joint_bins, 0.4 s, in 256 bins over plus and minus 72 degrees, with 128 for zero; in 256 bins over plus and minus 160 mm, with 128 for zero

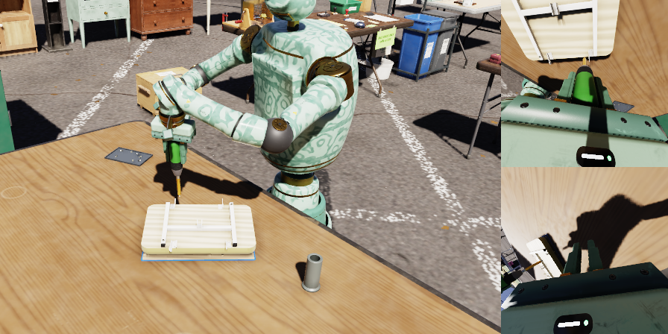R joints 42 48 -51 125 72 -81 -59, 452 -135 102, 37 41 -83, -48 -68 -55, 14. L joints 81 30 -59 82 133 -137 -31, 544 172 216, -11 -13 -98, 76 -65 0, 33. Torso joints 293. Base. Camera 963 1350 849, -43 -77 -47, -89 46 6

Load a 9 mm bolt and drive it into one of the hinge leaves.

134 124 131 115 144 110 204 32 125 135 138 117 116 121 109 54 128 128 128 128
